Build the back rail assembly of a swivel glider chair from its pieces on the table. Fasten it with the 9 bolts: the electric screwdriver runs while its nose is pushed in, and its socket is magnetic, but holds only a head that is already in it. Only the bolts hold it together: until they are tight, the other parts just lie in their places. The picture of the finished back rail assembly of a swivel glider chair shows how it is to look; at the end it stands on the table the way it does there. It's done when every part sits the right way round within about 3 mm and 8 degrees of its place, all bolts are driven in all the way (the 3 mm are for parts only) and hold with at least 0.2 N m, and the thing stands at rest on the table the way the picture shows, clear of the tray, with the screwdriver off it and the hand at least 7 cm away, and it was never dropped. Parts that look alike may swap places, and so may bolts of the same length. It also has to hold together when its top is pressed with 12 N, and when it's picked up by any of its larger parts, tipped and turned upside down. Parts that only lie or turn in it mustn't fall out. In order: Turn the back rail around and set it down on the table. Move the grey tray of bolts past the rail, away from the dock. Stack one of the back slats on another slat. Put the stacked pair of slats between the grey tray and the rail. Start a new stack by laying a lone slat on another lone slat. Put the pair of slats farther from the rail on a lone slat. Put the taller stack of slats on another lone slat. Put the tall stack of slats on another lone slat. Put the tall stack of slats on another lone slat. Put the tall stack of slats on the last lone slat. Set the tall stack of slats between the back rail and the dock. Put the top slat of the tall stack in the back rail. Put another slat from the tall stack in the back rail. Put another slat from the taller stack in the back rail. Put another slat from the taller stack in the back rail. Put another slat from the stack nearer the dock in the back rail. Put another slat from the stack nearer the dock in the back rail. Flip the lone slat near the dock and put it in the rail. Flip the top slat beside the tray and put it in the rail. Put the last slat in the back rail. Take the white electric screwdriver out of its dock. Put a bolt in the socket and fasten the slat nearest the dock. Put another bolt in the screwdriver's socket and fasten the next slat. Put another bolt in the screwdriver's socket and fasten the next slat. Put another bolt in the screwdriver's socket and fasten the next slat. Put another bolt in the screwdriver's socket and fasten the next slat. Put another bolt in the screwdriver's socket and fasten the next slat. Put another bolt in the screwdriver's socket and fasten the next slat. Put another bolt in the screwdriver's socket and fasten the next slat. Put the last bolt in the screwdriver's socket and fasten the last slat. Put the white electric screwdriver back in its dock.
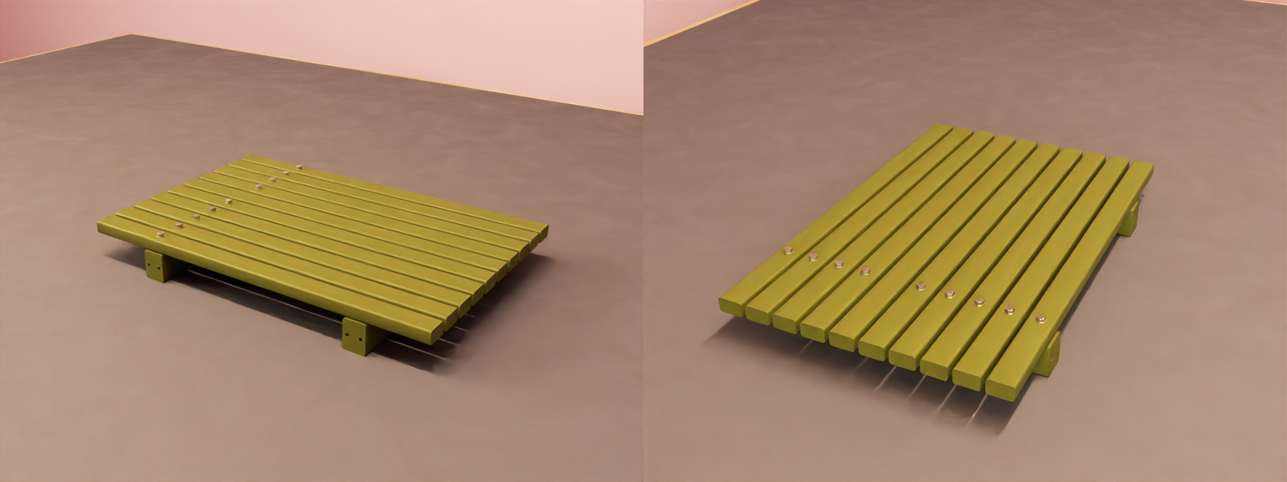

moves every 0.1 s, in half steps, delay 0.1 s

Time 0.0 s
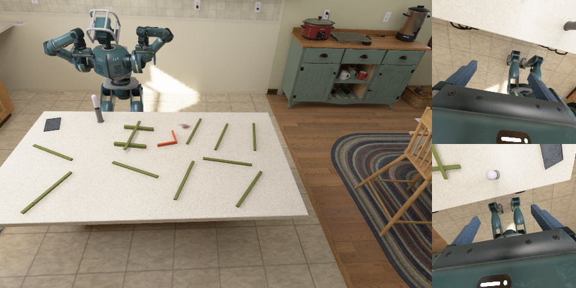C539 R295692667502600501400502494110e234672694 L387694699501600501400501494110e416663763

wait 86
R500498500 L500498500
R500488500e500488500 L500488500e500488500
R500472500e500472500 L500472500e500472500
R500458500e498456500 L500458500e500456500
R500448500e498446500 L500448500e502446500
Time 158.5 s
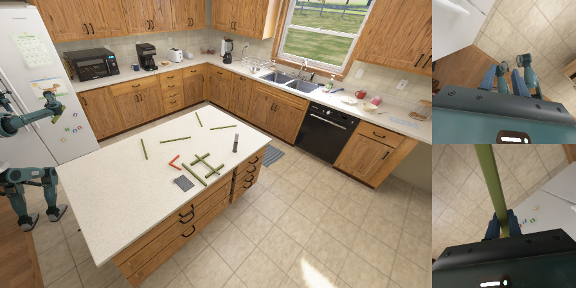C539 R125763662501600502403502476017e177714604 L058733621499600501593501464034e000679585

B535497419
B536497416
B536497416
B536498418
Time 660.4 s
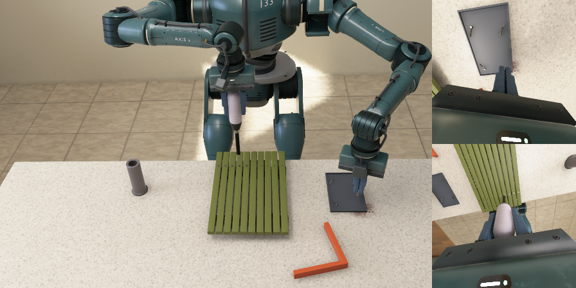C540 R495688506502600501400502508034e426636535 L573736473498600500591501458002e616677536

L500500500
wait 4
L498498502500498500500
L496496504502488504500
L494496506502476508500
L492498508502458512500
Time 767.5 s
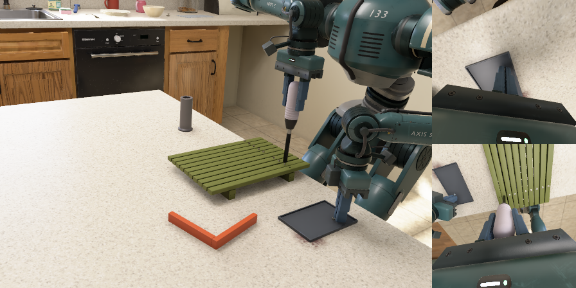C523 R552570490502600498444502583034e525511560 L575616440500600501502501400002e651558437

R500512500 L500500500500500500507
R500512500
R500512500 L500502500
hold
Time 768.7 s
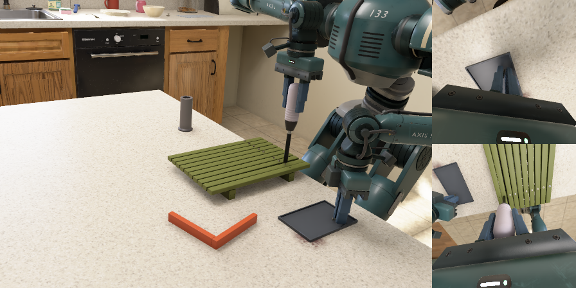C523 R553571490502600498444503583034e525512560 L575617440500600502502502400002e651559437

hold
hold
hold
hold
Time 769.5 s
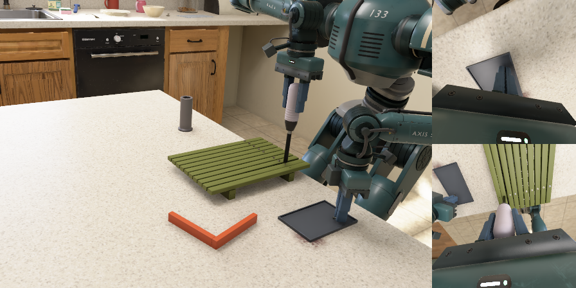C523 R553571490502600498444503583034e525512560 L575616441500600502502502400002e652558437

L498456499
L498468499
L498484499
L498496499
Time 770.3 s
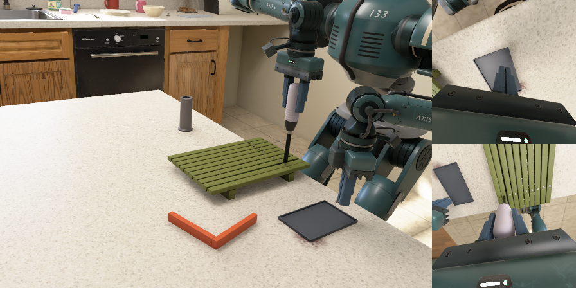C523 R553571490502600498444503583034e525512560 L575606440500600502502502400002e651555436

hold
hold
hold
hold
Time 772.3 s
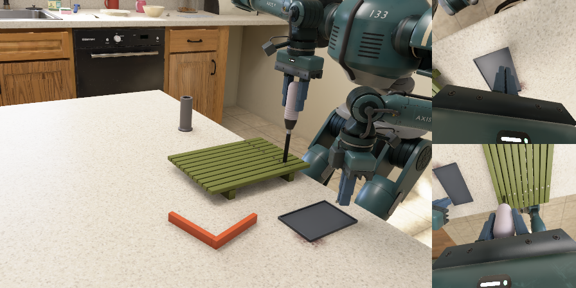C523 R552570491502600498444502583034e525511560 L575606440500600502502502400002e651555436

R498512499
R500512500
hold
R498510499
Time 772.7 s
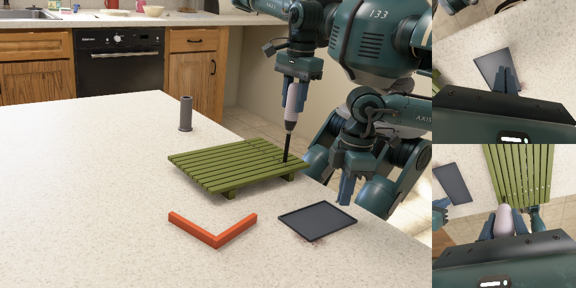C523 R552571491502600499444502583034e525511560 L575606440500600502502502400002e651555436

hold
R498510499
hold
hold
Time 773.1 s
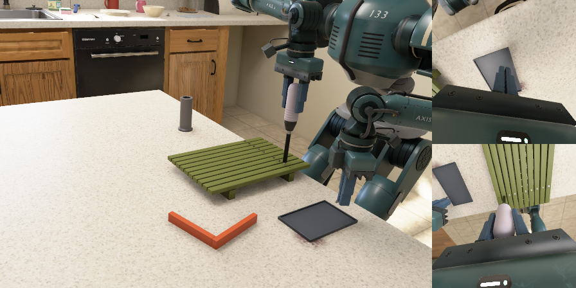C523 R552571491502600499444502583034e525511560 L575606440500600502502502400002e651555436

hold
hold
R500510500
hold
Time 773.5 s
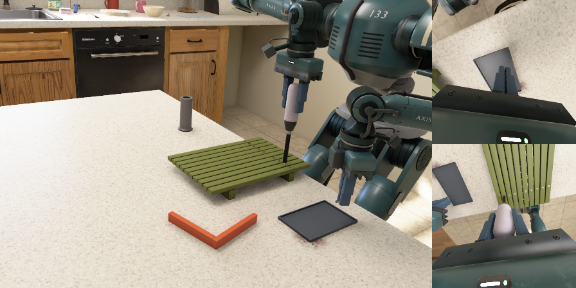C523 R552572491502600499444502583034e525512560 L575606440500600502502502400002e651555436

R498510499
R498510499
hold
hold
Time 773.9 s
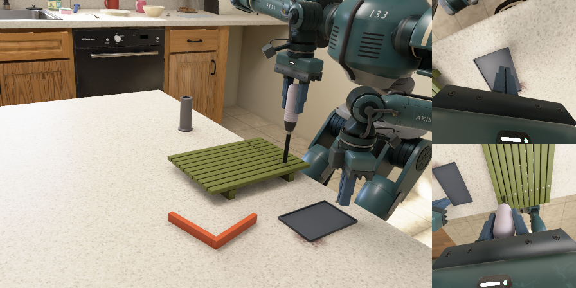C523 R552572491502600499444502583034e525512560 L575606440500600502502502400002e651555436

hold
hold
hold
hold
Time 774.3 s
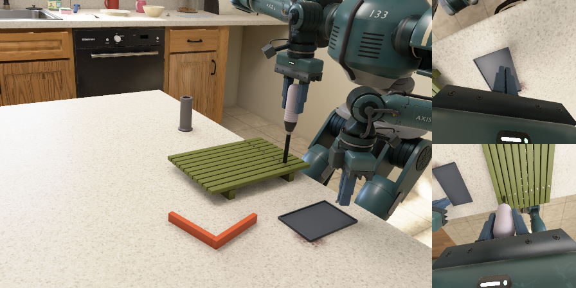C523 R552572491502600499444502583034e525512560 L575606440500600502502502400002e651555436

hold
hold
hold
hold
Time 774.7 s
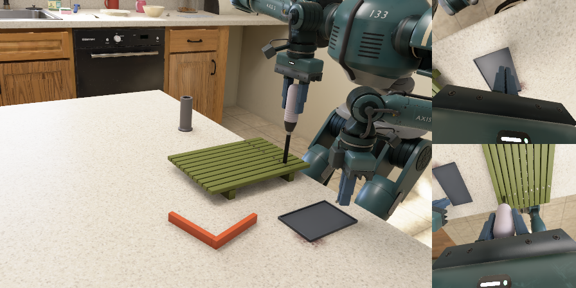C523 R552572491502600499444502583034e525512560 L575606440500600502502502400002e651555436

L500500500502496501500
L497498503503486503500
L498498506507472504500
R498508499 L497498510512454504500
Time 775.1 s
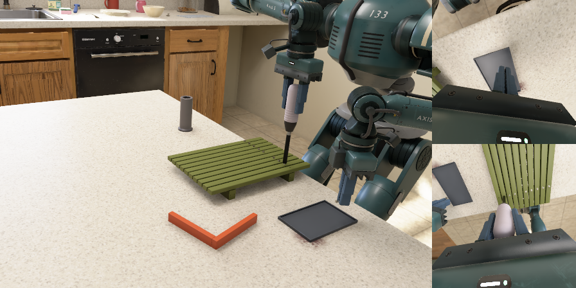C523 R552572491502600499444502583034e525512560 L575606441499600503507503400002e652555436

L496500512516442505500
L493500512517438504500
L493502512519438502500
R498508499 L494502513520438501500e514498501
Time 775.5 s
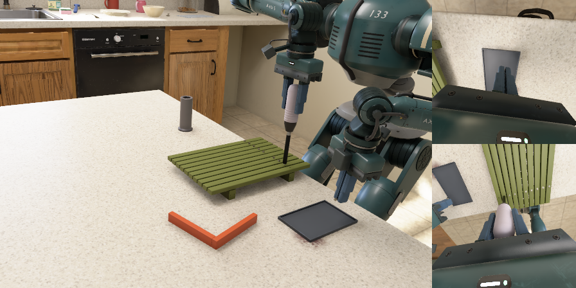C523 R552572491502600499444502583034e525512560 L574605443492599512546514412002e654556436

L494500513521436499500
R498510499 L494500513523438498500
L494500513524438496500
L493500512525440495500
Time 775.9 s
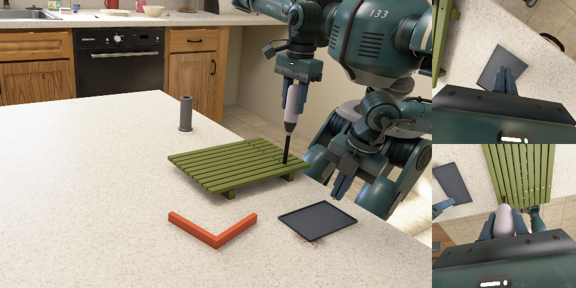C523 R552572491502600499444502583034e525512560 L573606445484596522581525446002e657557437

L493500512526442493500
R498510499 L496500512529440490500
L496500512530440488500
L493500512529444487500
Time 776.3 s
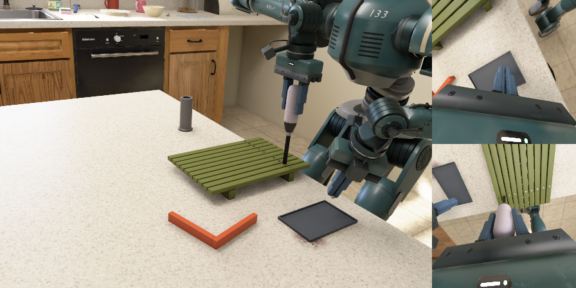C523 R552573491502600499444502583034e525512560 L573606448477592532596526494002e659558438

L494500513530444486500
R500510500 L494498513531446484500
L494500513532446482500
L493498512534446481500
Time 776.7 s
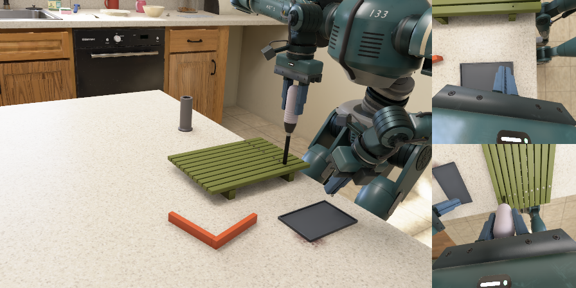C523 R552573491502600499444502583034e525512560 L572606451471586542591512540002e661559439

L494498511535448479500
R498510499 L494498511536448478500
L496498512536452478500e507498501
L494498511537452476500
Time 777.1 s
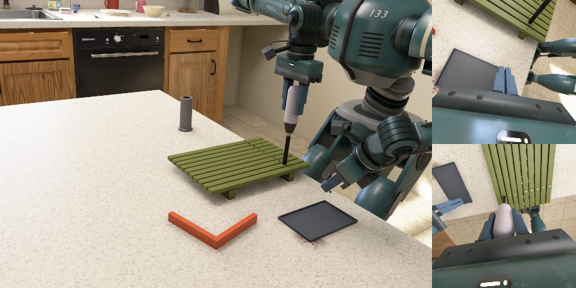C523 R552573491502600499444502583034e525512560 L571605455465579551567484572002e663560440

L494498511539452475500
L493498512540456473500
L494498511540458470500
L496498512540458470500
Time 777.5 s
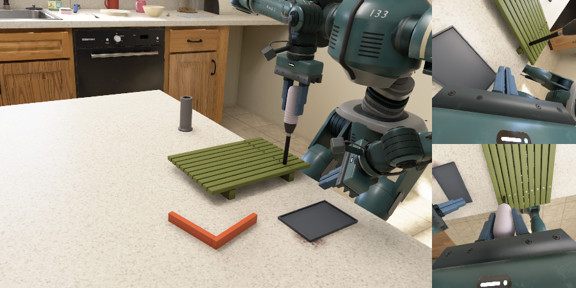C523 R552573491502600499444502583034e525512560 L570604458459570559532450581002e664561440

L496500512541458469500
L496498512544460469500
L496496512545464467500
L494498511543466466500
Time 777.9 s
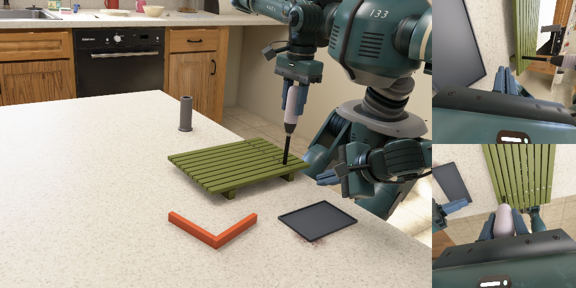C523 R552573491502600499444502583034e525512560 L569603461455560566493424564002e665562441

L494498511543468466500
L496498512543468466500
L496498512546470463500e501500498
L496498512546472463500
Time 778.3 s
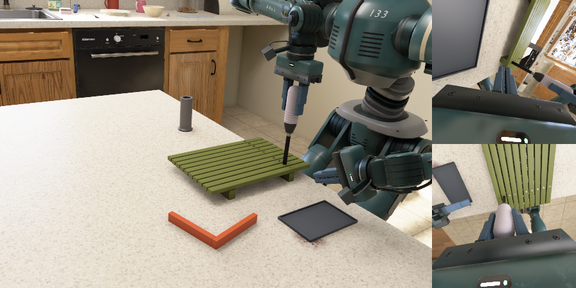C523 R552573491502600499444502583034e525512560 L568602464451549573458414530002e665564442

L495496509546474463500
L495496509547476461500
R500510497 L494498511547478461500
L494500511547480461500
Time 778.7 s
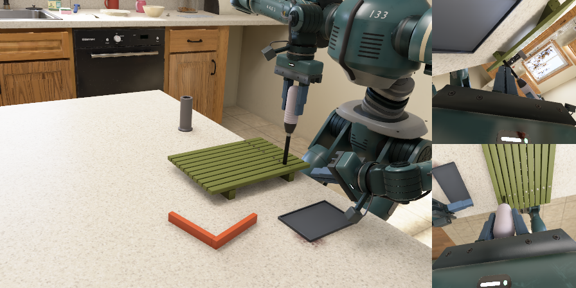C523 R552573491502600499444502583034e525512560 L566601466449536578432427489002e665564442

L495500509548482459500
L497498510550484458500
L497496510550486458500
L496498512546490460500e492516509
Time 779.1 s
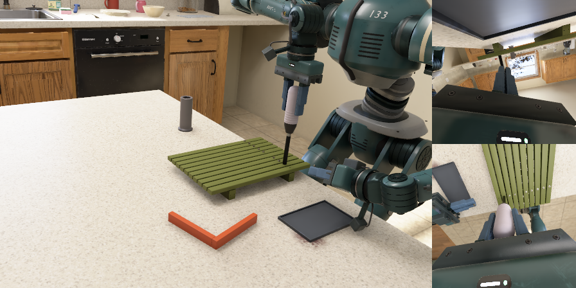C523 R552573490502600499444502583034e525512560 L565600468446522581418462457002e664567443

L489500520538492466500e492528516
L479502532526494477500
L475502537514498489500
L479502529
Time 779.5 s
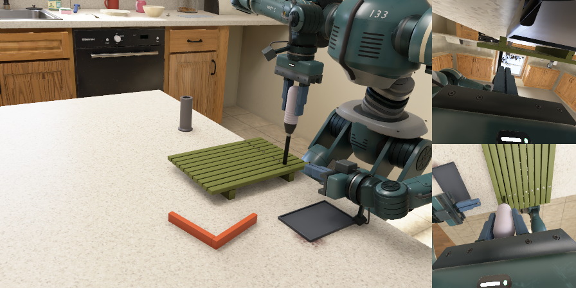C523 R552573490502600499444502583034e525512560 L562600472445512583416497445002e662572446

L488502518
hold
hold
hold
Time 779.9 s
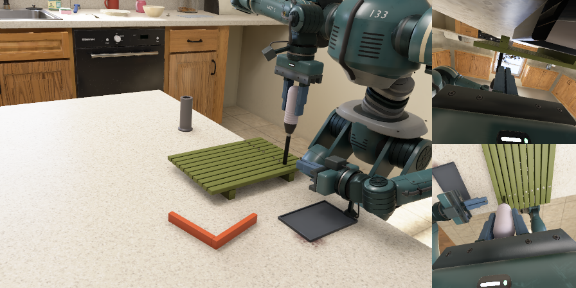C523 R552573490502600499444502583034e525512560 L559600477446511583416500445002e660573446

hold
hold
hold
hold
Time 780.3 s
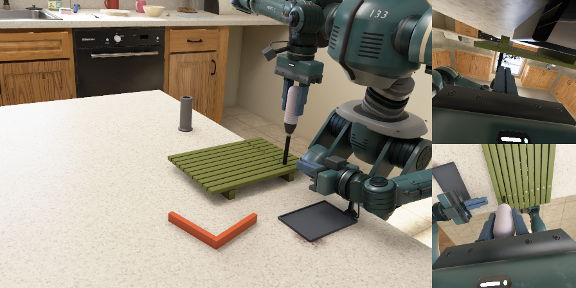C523 R552573490502600499444502583034e525512560 L559600477446511583416500445002e660573446

hold
hold
hold
hold
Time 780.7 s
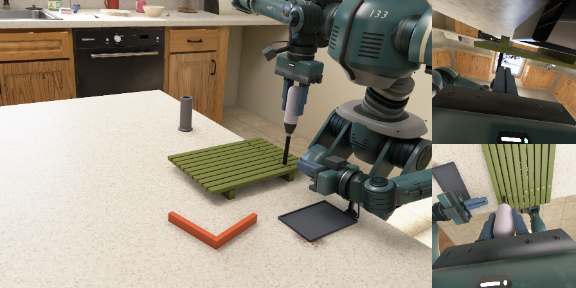C523 R552573490502600499444502583034e525512560 L559600477446511583416500445002e660573446

hold
hold
hold
hold
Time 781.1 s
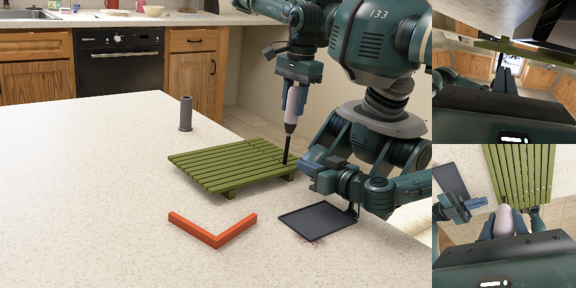C523 R552573490502600499444502583034e525512560 L559600477446511583416500445002e660573446

hold
hold
hold
hold
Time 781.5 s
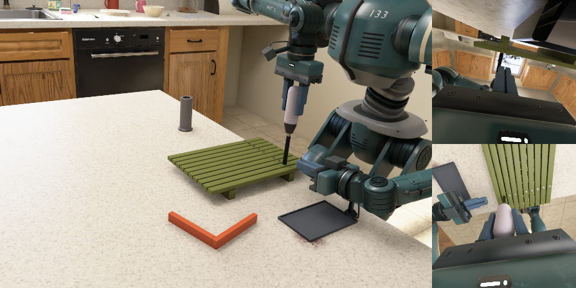C523 R552573490502600499444502583034e525512560 L559600477446511583416500445002e660573446

hold
hold
hold
hold
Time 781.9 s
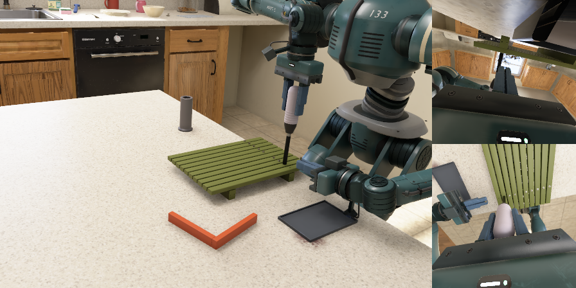C523 R552573490502600499444502583034e525512560 L559600477446511583416500445002e660573446

hold
hold
hold
hold
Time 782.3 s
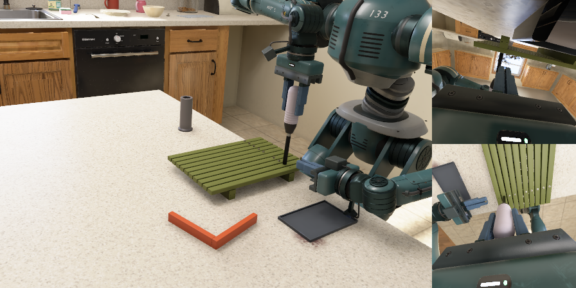C523 R552573490501600499444502583034e525512560 L559600477446511583416500445002e660573446

hold
hold
hold
hold
